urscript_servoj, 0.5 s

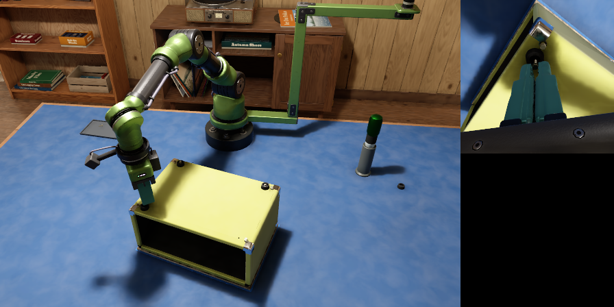R joints 20 42 11 60 -35 98 -161, 509 -122 180, -4 5 -100, -86 -50 1, 6. Camera 1140 166 814, -78 -11 -61, -13 99 -1
servoj([0.3558, 0.7259, 0.1968, 1.0466, -0.6095, 1.7142, -2.8106])
rq_move(239)

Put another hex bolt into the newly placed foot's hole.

servoj([0.3578, 0.7292, 0.1987, 1.0591, -0.6025, 1.6936, -2.8002])
rq_move(255)
